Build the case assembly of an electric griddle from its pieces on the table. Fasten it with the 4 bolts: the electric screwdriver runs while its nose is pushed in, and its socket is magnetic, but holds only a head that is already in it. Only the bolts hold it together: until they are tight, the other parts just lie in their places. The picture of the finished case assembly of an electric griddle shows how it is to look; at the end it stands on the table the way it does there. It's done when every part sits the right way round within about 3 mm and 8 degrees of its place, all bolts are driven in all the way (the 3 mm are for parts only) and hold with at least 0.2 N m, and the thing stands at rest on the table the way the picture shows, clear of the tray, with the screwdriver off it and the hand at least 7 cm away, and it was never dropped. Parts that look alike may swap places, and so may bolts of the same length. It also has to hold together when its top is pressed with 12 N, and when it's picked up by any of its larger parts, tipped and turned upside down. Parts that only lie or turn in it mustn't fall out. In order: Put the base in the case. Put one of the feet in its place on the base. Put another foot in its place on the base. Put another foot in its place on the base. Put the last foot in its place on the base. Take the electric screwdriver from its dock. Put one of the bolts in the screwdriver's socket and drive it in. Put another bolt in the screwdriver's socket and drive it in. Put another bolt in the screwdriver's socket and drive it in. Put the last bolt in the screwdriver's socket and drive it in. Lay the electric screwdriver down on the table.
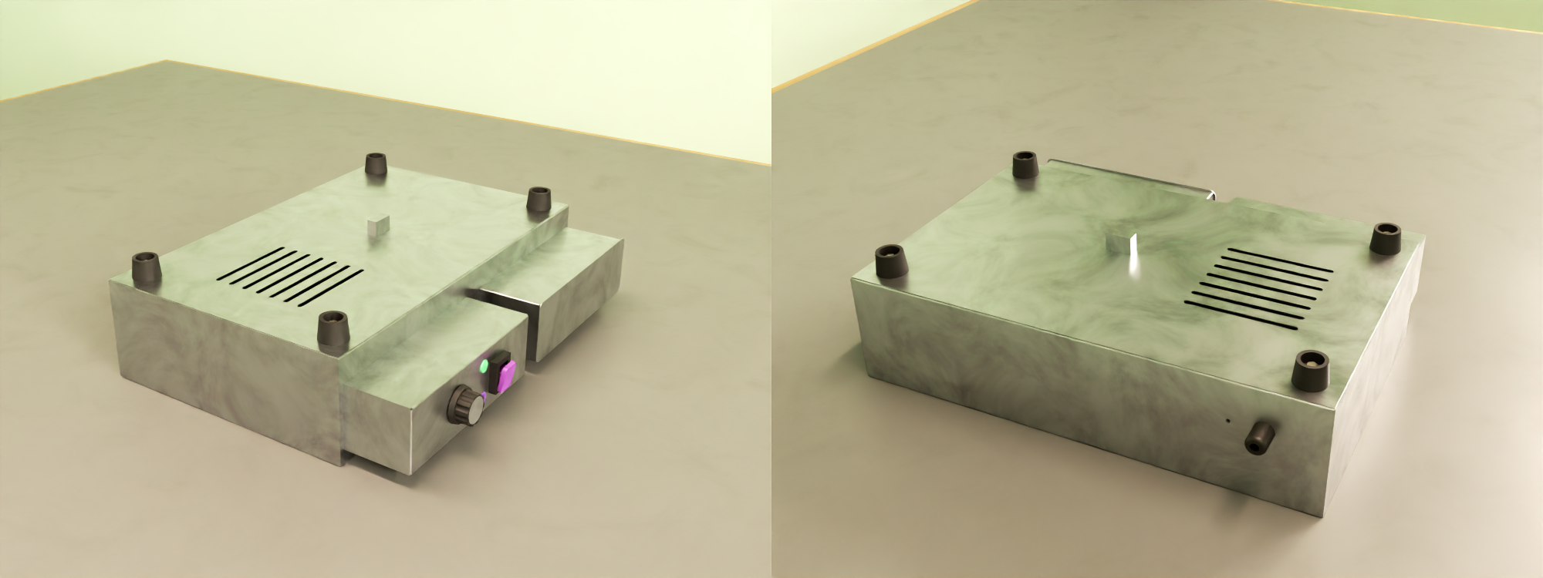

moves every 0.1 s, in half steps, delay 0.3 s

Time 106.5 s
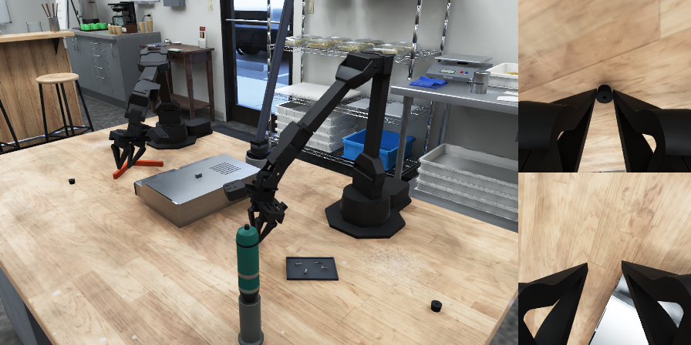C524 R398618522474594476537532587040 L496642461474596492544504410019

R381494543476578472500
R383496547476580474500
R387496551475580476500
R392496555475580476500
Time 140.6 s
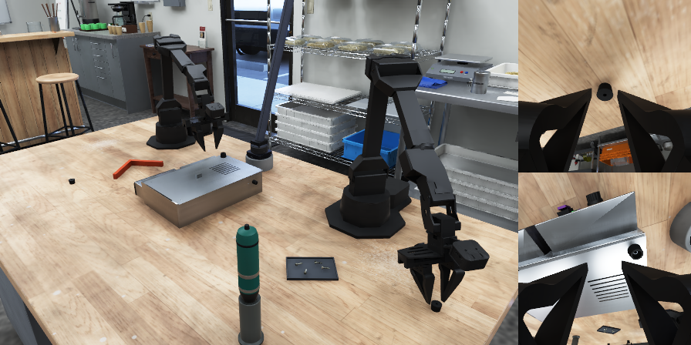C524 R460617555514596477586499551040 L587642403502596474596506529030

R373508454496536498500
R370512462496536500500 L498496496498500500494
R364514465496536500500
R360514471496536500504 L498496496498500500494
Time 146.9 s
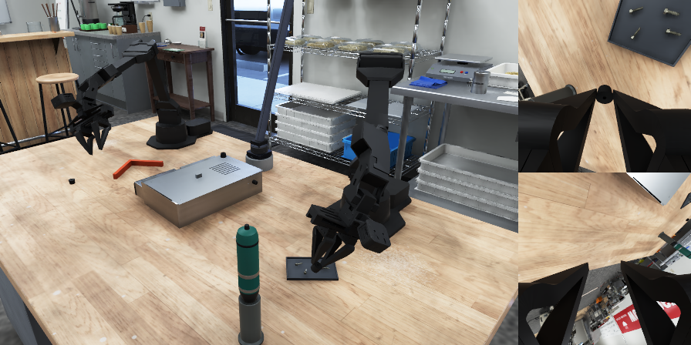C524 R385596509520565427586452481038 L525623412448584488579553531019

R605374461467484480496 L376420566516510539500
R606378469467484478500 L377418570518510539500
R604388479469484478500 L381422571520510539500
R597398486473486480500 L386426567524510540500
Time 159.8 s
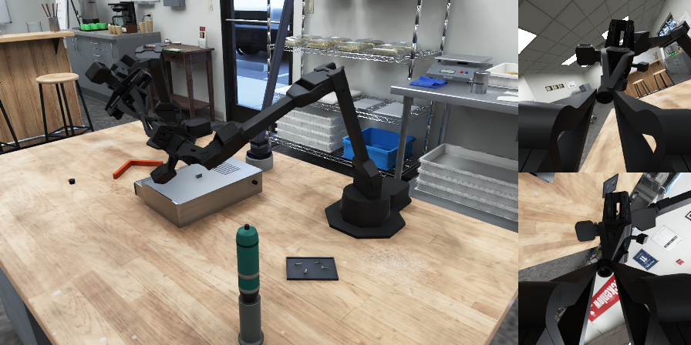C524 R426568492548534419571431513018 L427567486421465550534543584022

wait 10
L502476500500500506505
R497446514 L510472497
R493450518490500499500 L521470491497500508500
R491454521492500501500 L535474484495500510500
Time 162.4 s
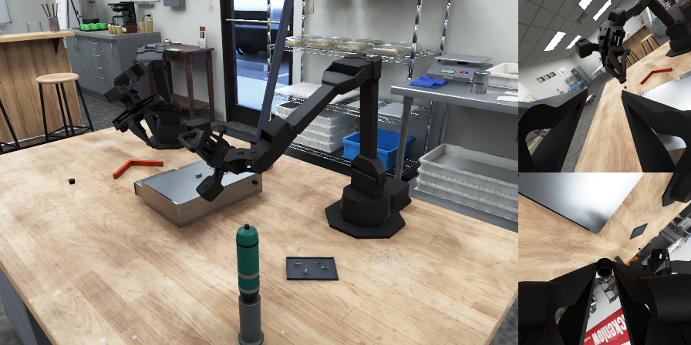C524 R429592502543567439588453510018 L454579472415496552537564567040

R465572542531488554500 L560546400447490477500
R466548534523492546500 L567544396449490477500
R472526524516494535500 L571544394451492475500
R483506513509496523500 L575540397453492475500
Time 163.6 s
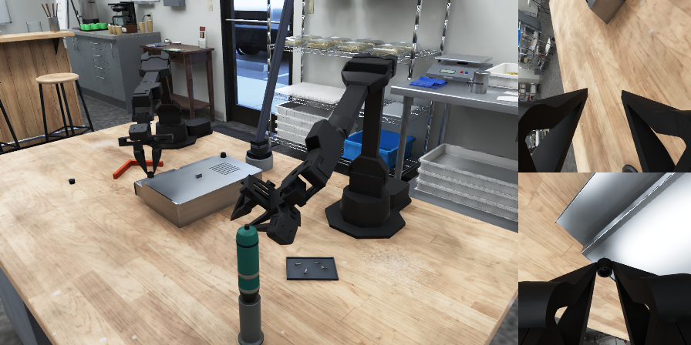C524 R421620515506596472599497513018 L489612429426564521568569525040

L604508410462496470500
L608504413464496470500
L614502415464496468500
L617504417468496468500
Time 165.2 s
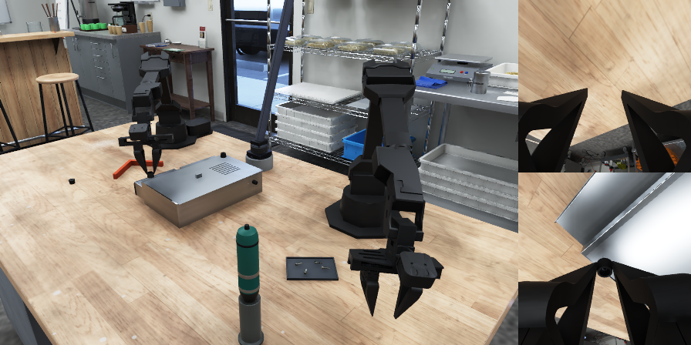C524 R421620515506596472599498513018 L555631381486596478599515505040

hold
hold
hold
hold
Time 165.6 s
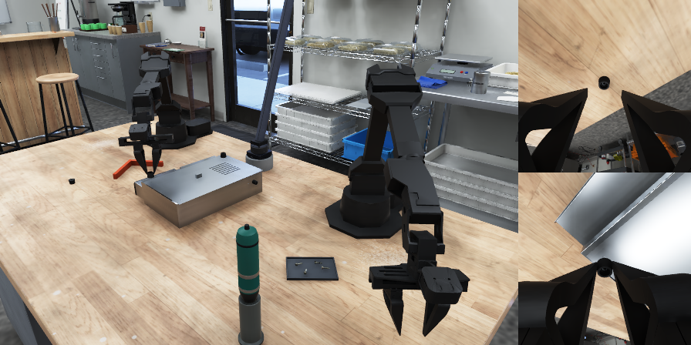C524 R421620515506596472599498513018 L564633374494596474600507504040

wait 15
R504482494
R502490494
R498498496
R496506500
R494504500
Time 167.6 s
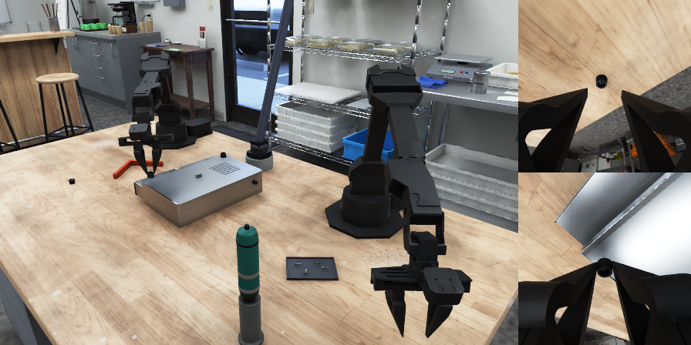C524 R421619515506596472599498513018 L564633374495596474600506503040

hold
hold
hold
hold
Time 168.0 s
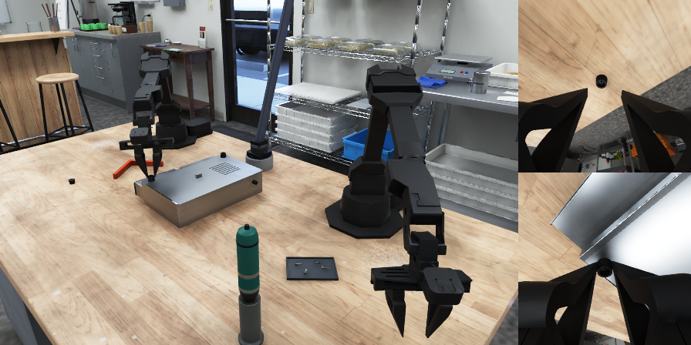C524 R421623515506596472599498513018 L564633374495596474600506503040

R494482496
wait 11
R494484496
R494488496
R492492495
R492494495
R490494495
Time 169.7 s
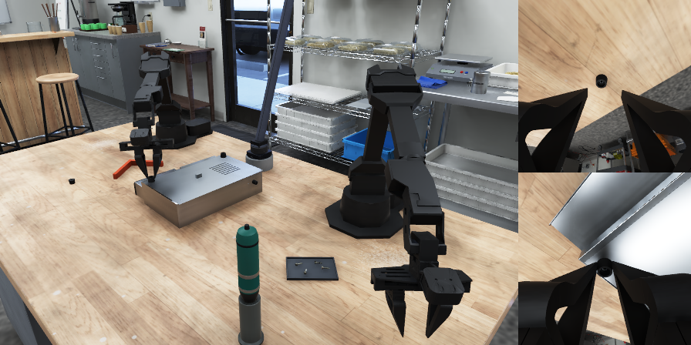C524 R421623515506596471599498514018 L565633374495596474600506503040

hold
R492492497496500500500
R492492497
hold
hold
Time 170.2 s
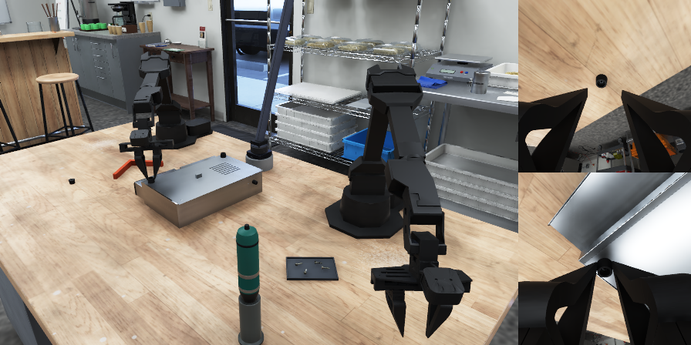C524 R421624515506595471599498514018 L565633374495596474600506503040

hold
R492492497498500500514
R492492497498500500512
hold
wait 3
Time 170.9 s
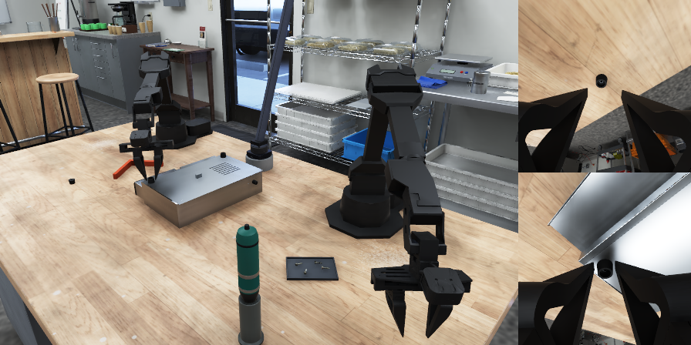C524 R421624515506595471599498514029 L565633374495596474600506503040

hold
hold
hold
hold
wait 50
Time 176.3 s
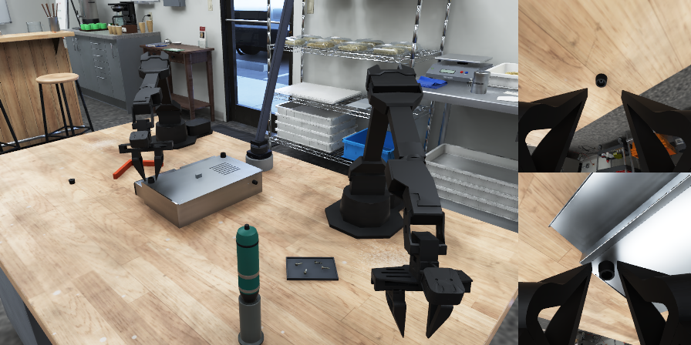C524 R420625515506596471599498514030 L565633373495596474600506503040

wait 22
R496482496496500500505 L501484488496500500494
R496462494492500499500 L499490488
R495434490488500499500 L497502488496500500493
R491414489486502499500 L495512486
R485396489 L491522485
R467396490486508499500 L487530489
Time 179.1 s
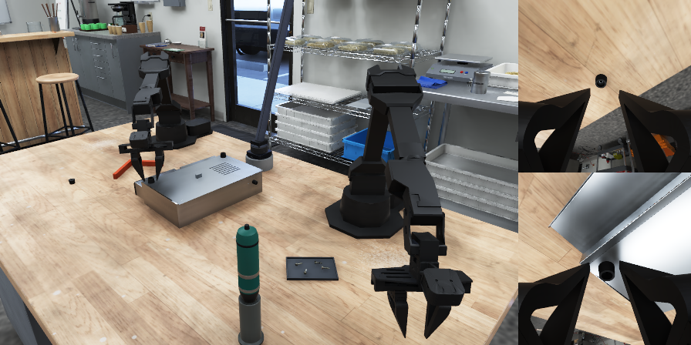C524 R420625515506596472599498514035 L565633373495596474600506503030

R444414496486512499500 L484536493
R418438501486518499505 L486534495
R393456507484524499503 L490526493
R373474516484528501500 L494516494
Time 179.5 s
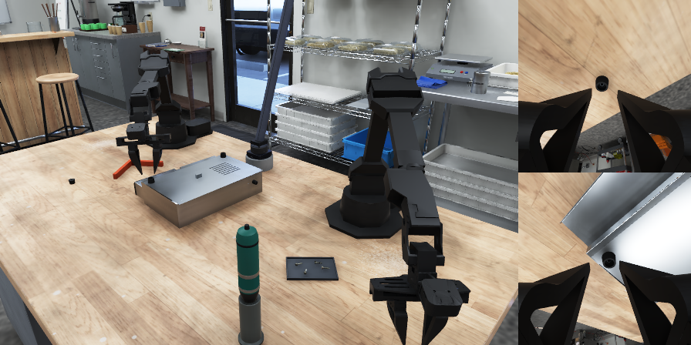C524 R418619515506595471599498513035 L564638372495596473600506504030

R362482523484530501500 L496504494496500502494
R360484533484530503500
R363486543486532503500 L496494496496500502494
R368488552486530503500 L496492496498500500494
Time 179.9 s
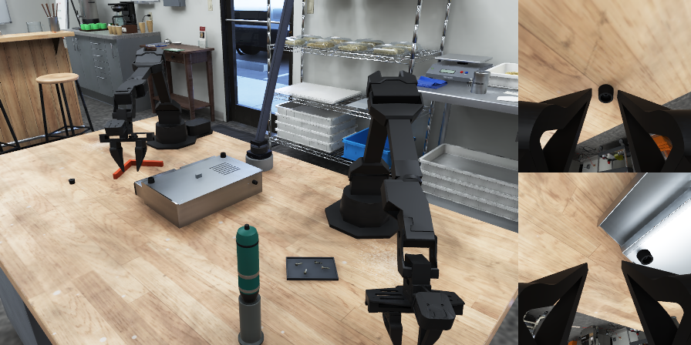C524 R403618517503594467600498501040 L563643372495596473600506503030

R372492556484530503500 L496492496498500500494
R376494560484530505500 L496492498498500500494
R378492566484530505500
R383492571486530505504 L496492498498500500494
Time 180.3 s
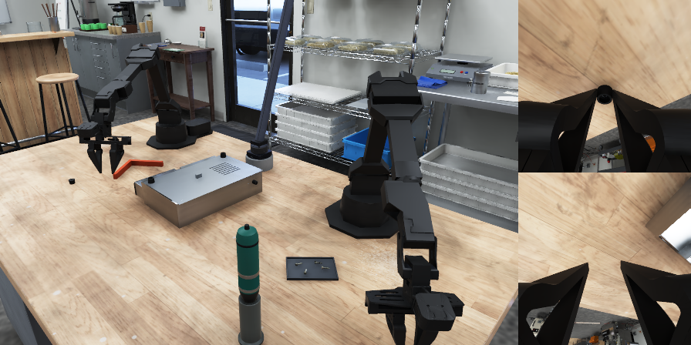C524 R382622524496593464599499485038 L563643371495596472600506504018

R385490577486530505500
R387492581486532507500
R390494587486532507500
R400494586488530507500
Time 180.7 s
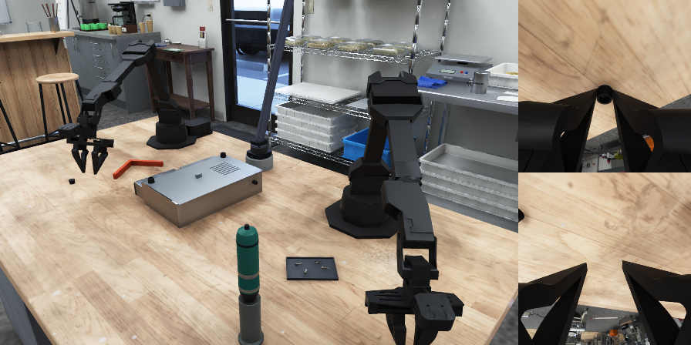C524 R363626535489592461595499470042 L563643371495596473600506504017

R413494583488528507500
R434490568490522507503
R453486551490516507500
R472480530492510505495
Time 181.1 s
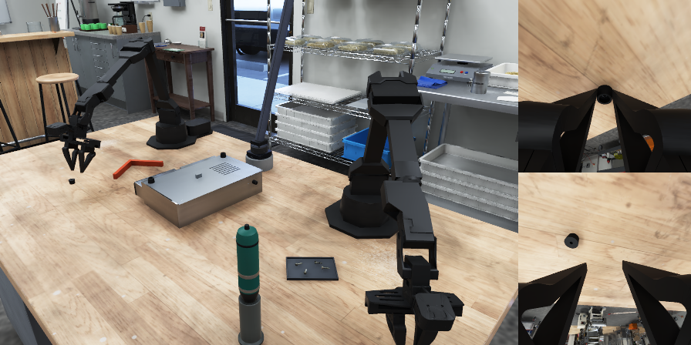C524 R347630549481590461589499455042 L563643371495596473600506504017

hold
hold
R492472497
hold
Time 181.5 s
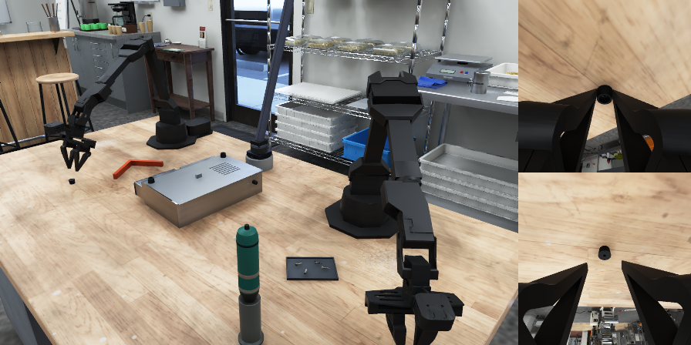C524 R340632557476589461585500447040 L563643371495596473600506504017

R492472495
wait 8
L496484496
L495464490492500501500
L491442485490502501500
L483420487490504501500
L469402488488506501500
L450392491488512501500
L430392498488518501500
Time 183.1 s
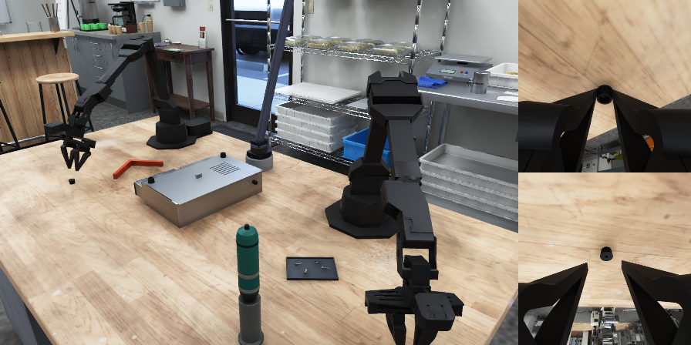C524 R340632558476589461585500447040 L563643372495596473600506504017

L411394506490522501500
L397394513490526503500
L388394521490528503500
L386392527490530503500
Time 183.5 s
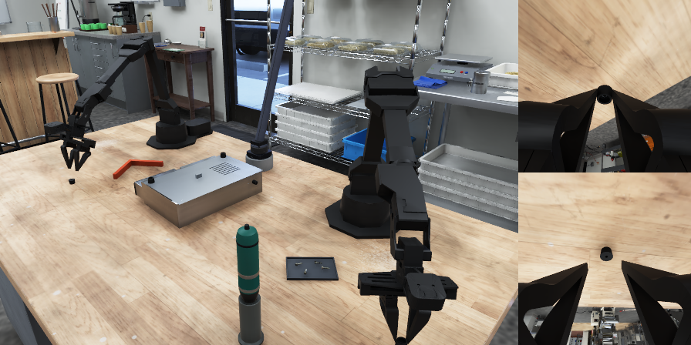C524 R340632558476589461585500447040 L558634373493596473600507499017

L388390535490530503500
L389390543490530503500
L395392547490530503500
L398398554490530503500
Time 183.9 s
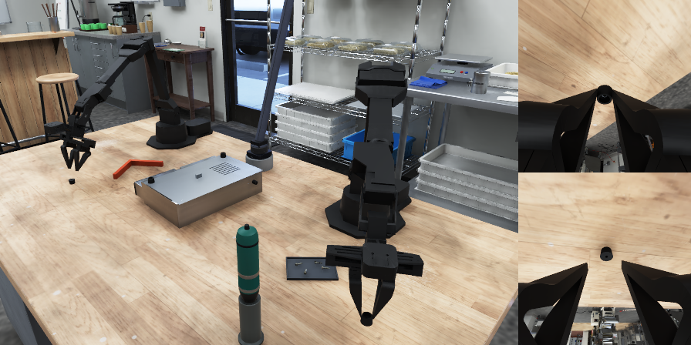C524 R340632558476589461585500447040 L542623377489596474599507485017

L402414564492530503500
L403432574494532504500
L399450578494532504500
L397464582494534504500
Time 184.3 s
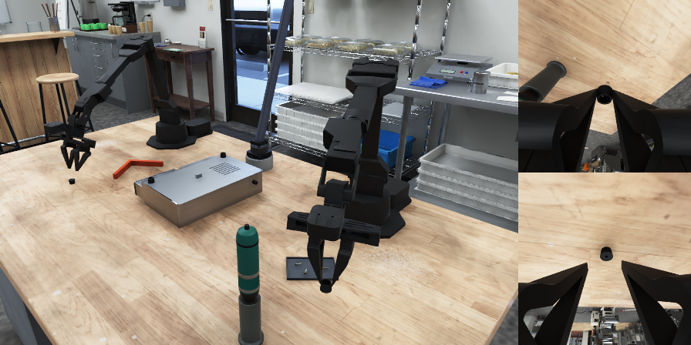C524 R340632558476589461585500447040 L526612385485596476595507469017

L398476590494534504500
L404480594496534504500
L410482598494534504500
L413484601494534504500
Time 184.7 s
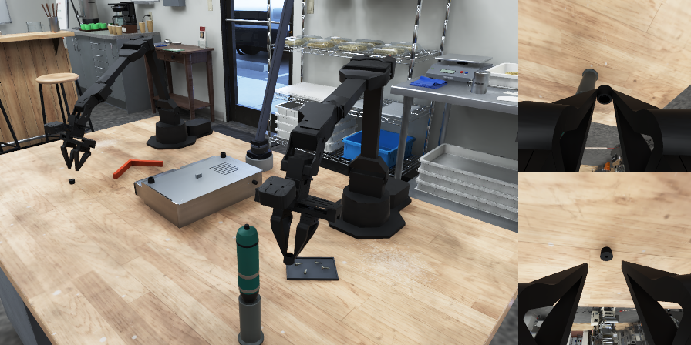C524 R340632558476589461585500447040 L510607397481596479588507454017

L421484603496534506500
L427484606496534506500
L435486610496534506500
L438488616496534506500
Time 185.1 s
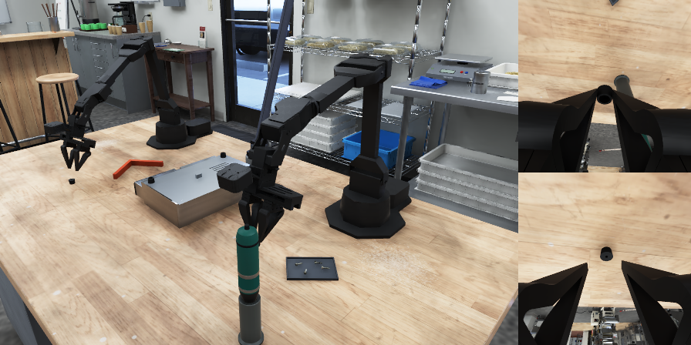C524 R340632558476589461585500447040 L495608412478596483578507438017

L442490623496536506500
L446490627496536506500
L454490629496536506500
L461490634498536506500
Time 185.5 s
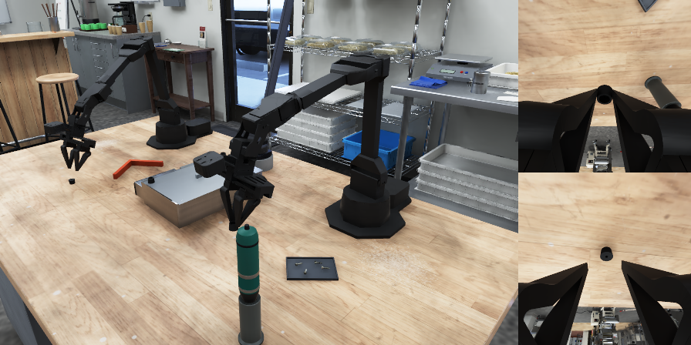C524 R340632558476589461585500447040 L485609429475596487565507425017

L469490634498536506500
L477488635498536506500
L481488635498536506500
L487488635498536506500
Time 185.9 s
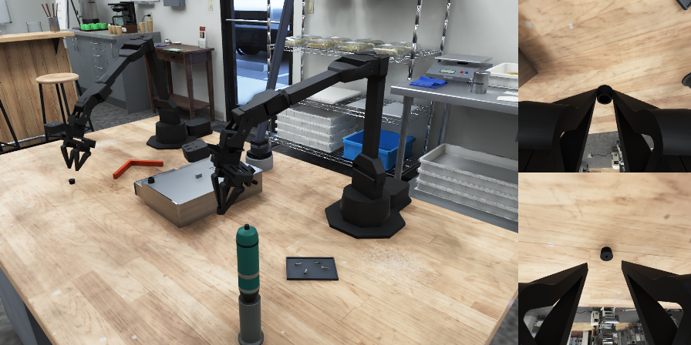C524 R340632558476589461585500447040 L477611449472596493549507413017

L495490636498536506500
L505492635500538506500
L514494633500538506500
L522496632500538506500
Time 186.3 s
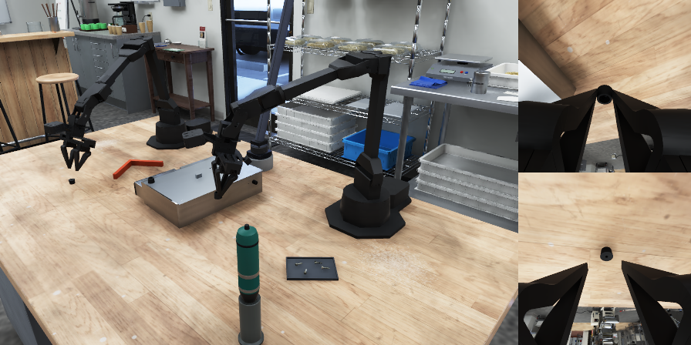C524 R340632558476589461585500447040 L474612470472596498531507405017

L528498634500540506500
L534498634500540506500
L542496631500540506500
L550496625500540506500
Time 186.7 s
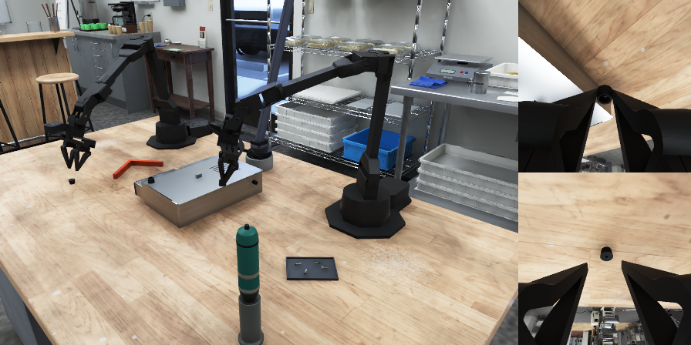C524 R340632558476589461585500447040 L475614491472596504511507401017

L557496620502540506500
L561498614502540506500
L560500602502536506500
L557500588502534504500
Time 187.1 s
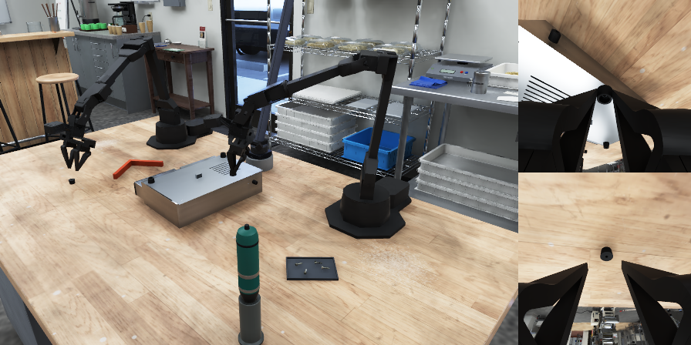C524 R340632558476589461585500447040 L482616512474596510488507401017

L546498567502526504500
L531492546502518504500
L516488527
hold
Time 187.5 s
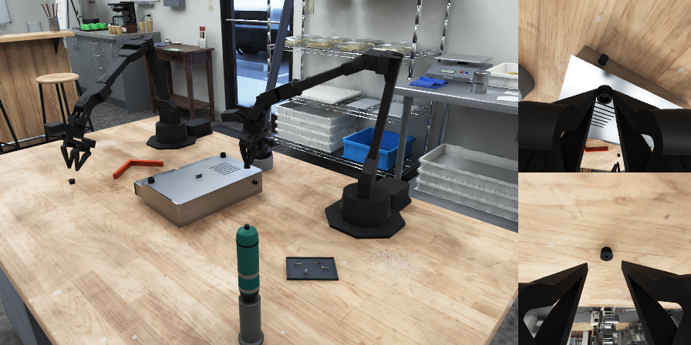C524 R340632558476589461585500447040 L491619529476596515468507406017

hold
hold
hold
hold
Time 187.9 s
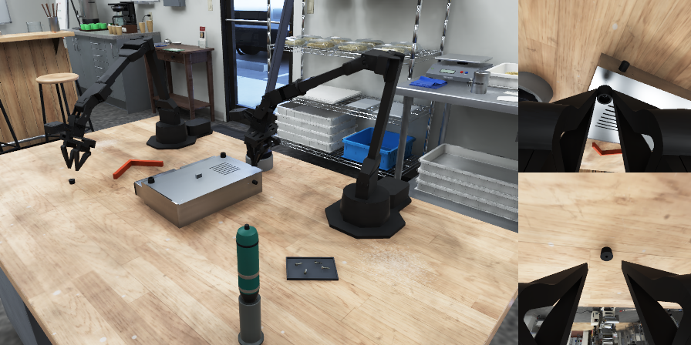C524 R340632558476589461585500447040 L495620535478596516461506408017

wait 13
L498490502
L500500500
L500510498
L500514496
L498512496
hold
hold
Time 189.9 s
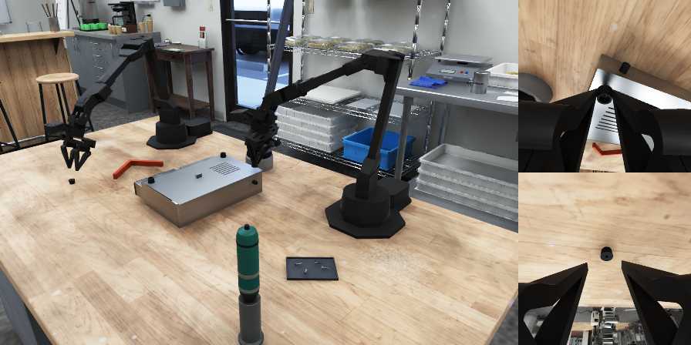C524 R340632558476589461585500447040 L496621534477596517461506408017

L496498500502500502500
hold
hold
hold
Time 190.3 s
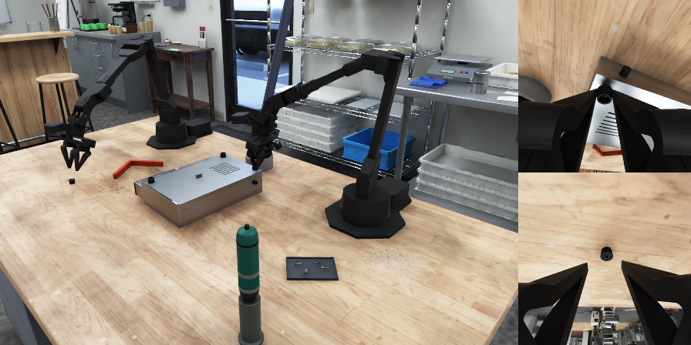C524 R340632558476589461585500447040 L496623534476596517460506408017

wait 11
L496498498
L494500498
L494504498
L494504498
L494504500
hold
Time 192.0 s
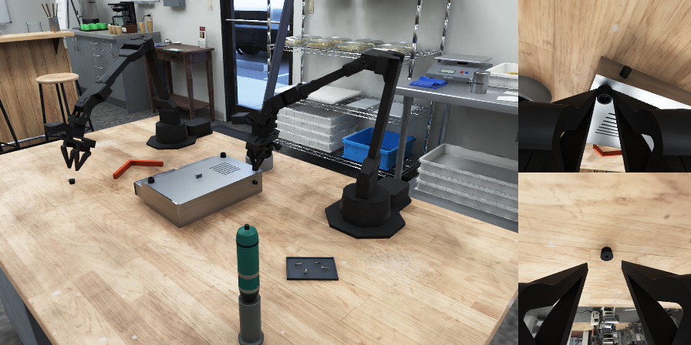C524 R340632558476589461585500447040 L496623534476596517460507409017

hold
hold
hold
hold
hold
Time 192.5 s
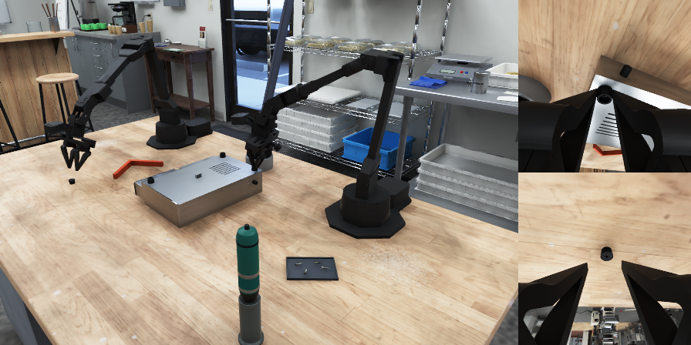C524 R340632558476589461585500447040 L495624534476595518460507409017

hold
L498504498500500500514
L498504498500500500513
hold
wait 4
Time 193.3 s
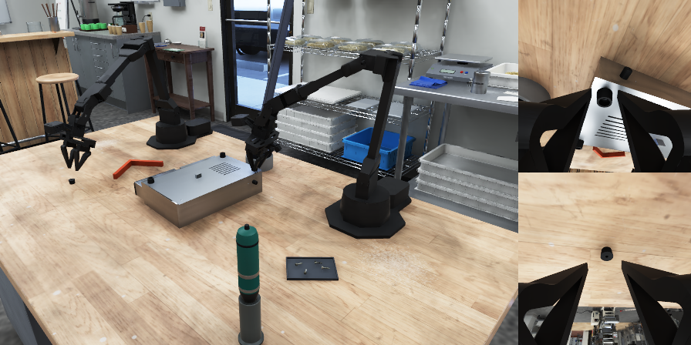C524 R340632558476589461585500447040 L496624534476596517460507409030

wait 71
R493478492494500504494 L494488502502500504500
R491488485 L488472503504500506500
R489500479494500504496 L484454505503500508504
R488518471 L482436503505498508500
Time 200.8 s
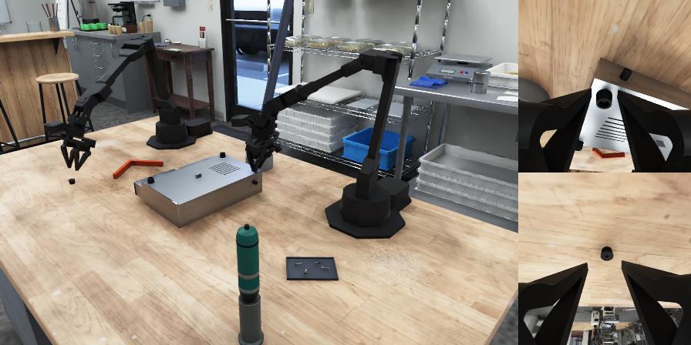C524 R340632558476589461585500447039 L496625534477596517460507409030

R488528465 L476422494505496510500
R490526465 L472418474505488510500
R492516469 L463420454505480510500
R494504476 L455428425505472512500
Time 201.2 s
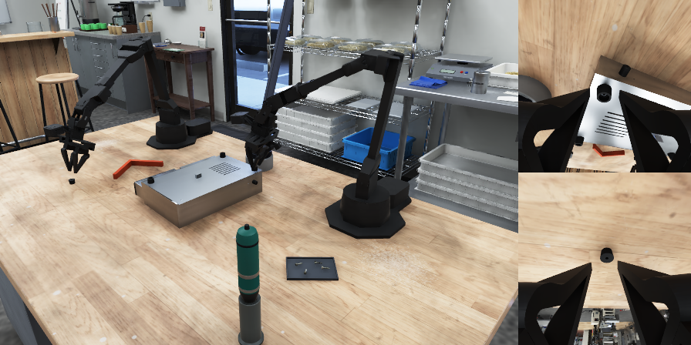C524 R339635557475589461584500447031 L495622534477596517460507409034

R493492482494500504494 L448436403505464512500
L447442386503460512500
R495482486494500504494 L450444377503458514500
L456446375503456514500
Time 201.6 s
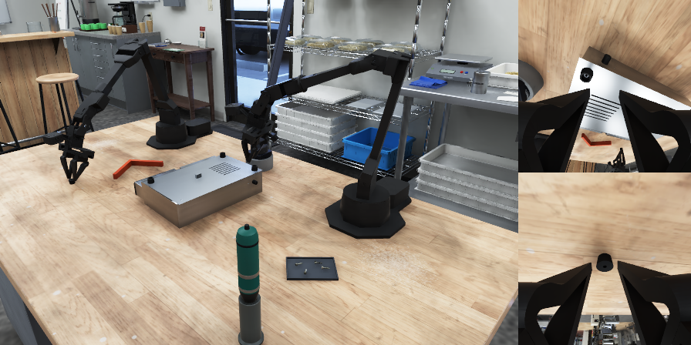C524 R339641554475589461584500447029 L491613526473595516469507405034

R497484488496500504494 L464446373501456514503
R497484488 L472450372501456514500
R497484488496500504494 L480452370499456514495
L490452367499456514500
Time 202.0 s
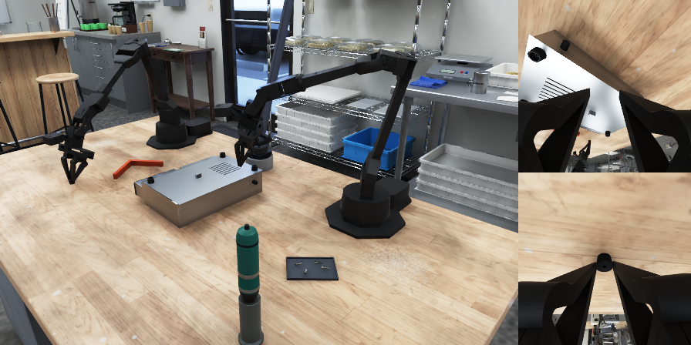C524 R338641554475588460584500446020 L485609507467594510492507401034

L498450368499456514500
L506446368499456514500
L512444371497456514500
L520446373497456514500
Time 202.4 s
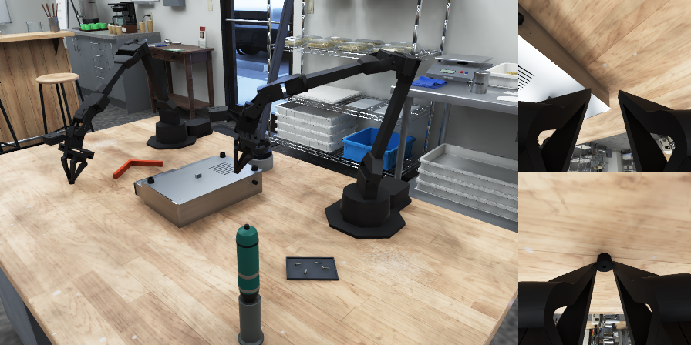C524 R338641554475588460584500446019 L484605487463593501515507401032

L526446375495458514500
L533450384495460514503
L535454398495464514500
L529458422495472512495
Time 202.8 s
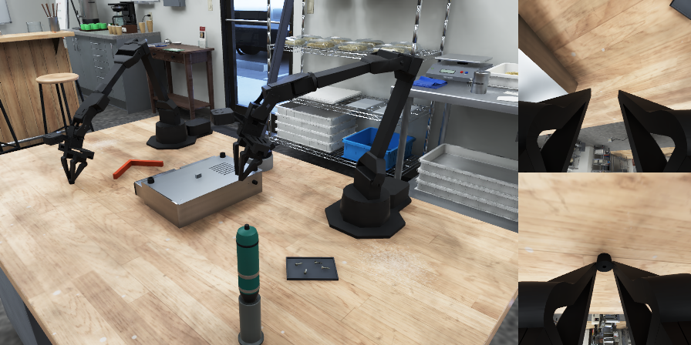C524 R338641554475588460584500446019 L487601467461592492538507408032

L520464445495482510500
L508468468495490508500
hold
L497472492495498508500
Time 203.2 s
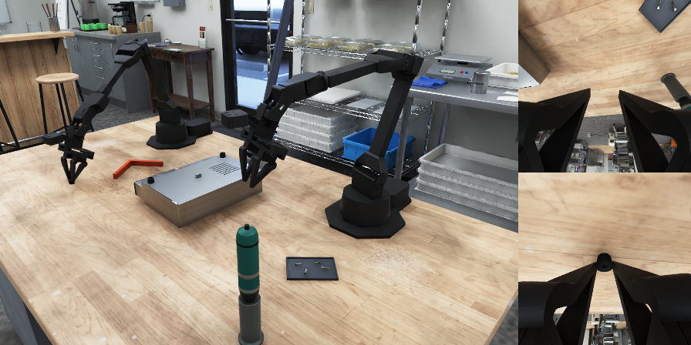C524 R338641554475588460584500446019 L493598452461591483554508416030

hold
hold
hold
hold
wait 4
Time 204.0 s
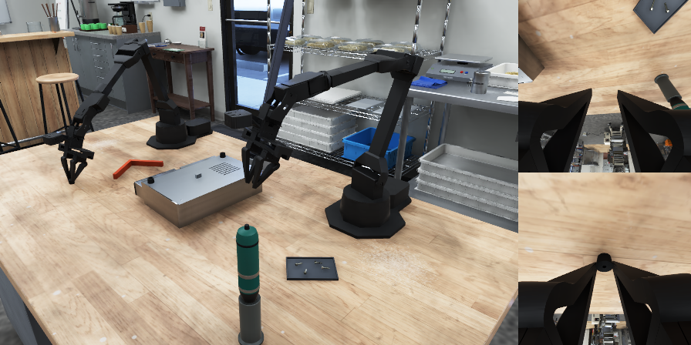C524 R338641554475588460584500446019 L494597449461590482556508418030

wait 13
R497478488 L490476497497500508500
R497458486494498504500 L478474503499500510500
R497440484490500505500 L459470511505500514500
R501420478488502501500 L432462524511502521500
R508408470484508497500 L408454536516502525505
R527408458479516483500 L389444545522504531500
R548420443474524470500 L378438552526504534500
